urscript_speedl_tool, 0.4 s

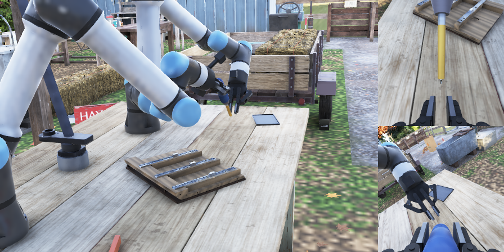R 95 294 1380, 53 41 74, 62 41 -67, 31. L 151 414 1551, -22 70 -67, -95 0 32, 14. Camera 524, -1 30 96, 100 5 0

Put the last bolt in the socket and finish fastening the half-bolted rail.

speedl(in_tool([0.076, 0.062, -0.146, -0.23, -0.36, -0.11]), a=5) # right
rq_move(255) # right
speedl(in_tool([0.000, 0.000, -0.007, 0.00, 0.00, 0.00]), a=5) # left
rq_move(213) # left
